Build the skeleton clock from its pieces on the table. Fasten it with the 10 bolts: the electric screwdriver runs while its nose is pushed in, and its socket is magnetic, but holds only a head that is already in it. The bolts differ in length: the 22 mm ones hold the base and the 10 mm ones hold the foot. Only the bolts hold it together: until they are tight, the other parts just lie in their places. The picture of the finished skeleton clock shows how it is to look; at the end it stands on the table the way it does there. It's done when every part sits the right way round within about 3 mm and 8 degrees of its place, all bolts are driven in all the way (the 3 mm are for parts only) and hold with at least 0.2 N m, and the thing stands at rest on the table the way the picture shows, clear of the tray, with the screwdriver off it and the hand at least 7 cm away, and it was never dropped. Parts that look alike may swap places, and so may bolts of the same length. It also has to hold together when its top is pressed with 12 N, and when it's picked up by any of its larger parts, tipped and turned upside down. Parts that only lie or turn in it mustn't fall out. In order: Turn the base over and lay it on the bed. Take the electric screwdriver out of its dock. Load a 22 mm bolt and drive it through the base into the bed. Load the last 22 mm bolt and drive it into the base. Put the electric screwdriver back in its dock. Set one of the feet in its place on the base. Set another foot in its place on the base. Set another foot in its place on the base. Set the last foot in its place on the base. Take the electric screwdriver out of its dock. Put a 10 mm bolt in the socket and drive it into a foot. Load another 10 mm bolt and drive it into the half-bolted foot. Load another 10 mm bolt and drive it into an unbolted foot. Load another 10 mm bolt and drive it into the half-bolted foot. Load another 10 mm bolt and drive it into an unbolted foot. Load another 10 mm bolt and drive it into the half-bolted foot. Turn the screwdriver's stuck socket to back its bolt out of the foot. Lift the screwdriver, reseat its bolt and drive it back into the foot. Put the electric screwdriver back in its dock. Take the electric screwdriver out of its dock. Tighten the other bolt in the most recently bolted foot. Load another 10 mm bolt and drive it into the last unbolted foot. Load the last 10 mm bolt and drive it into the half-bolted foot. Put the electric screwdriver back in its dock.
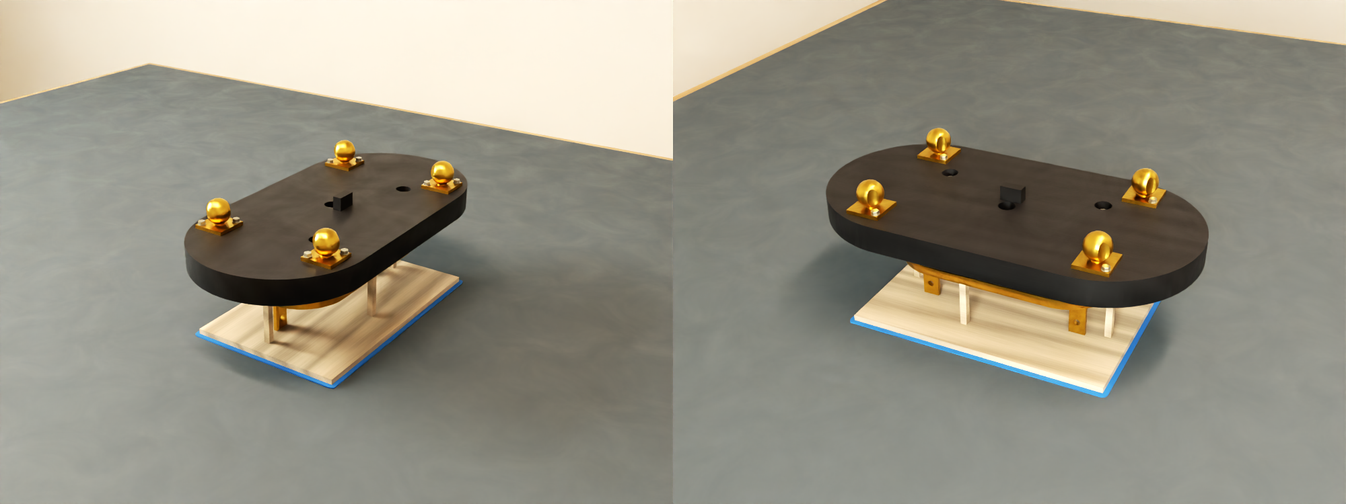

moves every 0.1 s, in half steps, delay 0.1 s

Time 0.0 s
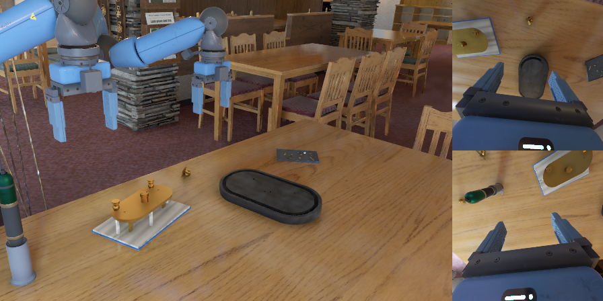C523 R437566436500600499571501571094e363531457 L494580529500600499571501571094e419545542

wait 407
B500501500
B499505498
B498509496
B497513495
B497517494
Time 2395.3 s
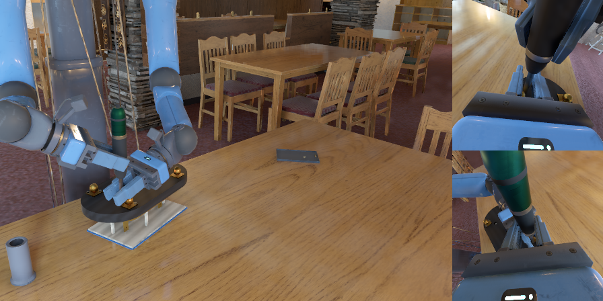C523 R449588452575550542545507411030e374569501 L442606447441531426420490560022e457571565

hold
hold
hold
R503500504
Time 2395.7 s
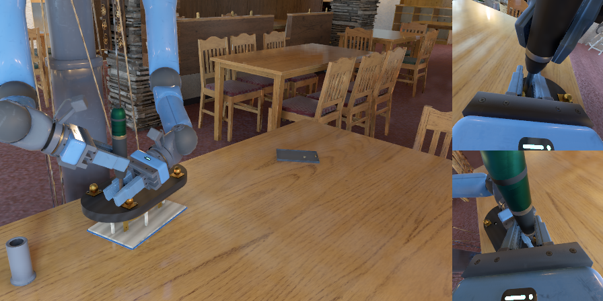C523 R449587452576550542545507411029e374569501 L442606447441531426420490560022e457571565

hold
hold
R501498504
L500500502500500500478
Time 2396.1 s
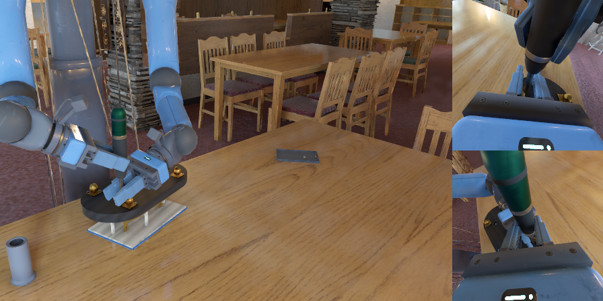C523 R449587452576550542545507411029e374569501 L442606447441531426420490560022e457571565

hold
hold
hold
hold
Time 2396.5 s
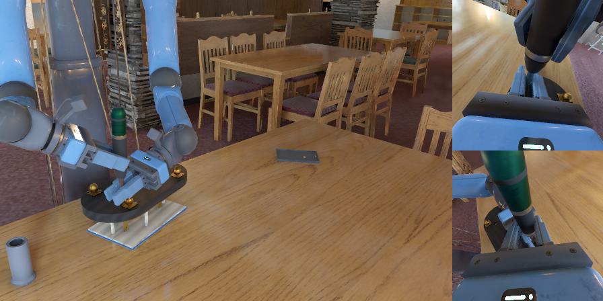C523 R449587452576550542545508411029e374569501 L442607447441531426420491560015e457571565

R501498504
L500498500
hold
hold
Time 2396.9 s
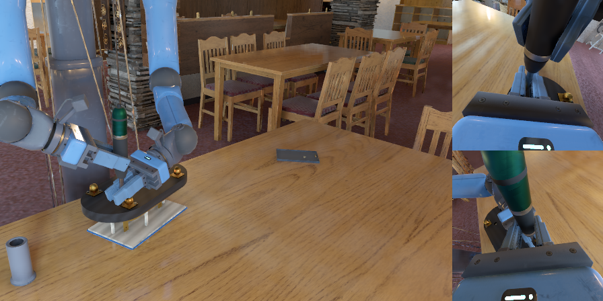C523 R449587452576550542545508411030e374569500 L442607447441531425420491559014e457571566

hold
hold
hold
hold
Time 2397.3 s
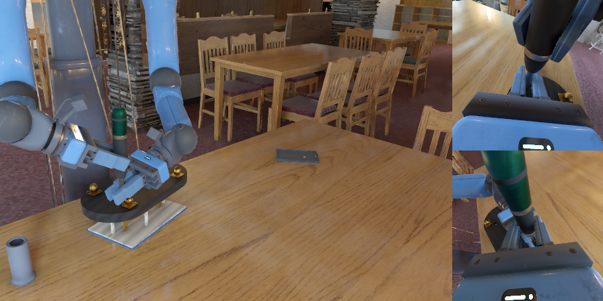C523 R449587452576550542545507411029e374569500 L442607447441531425420491559014e457571566

hold
hold
hold
hold
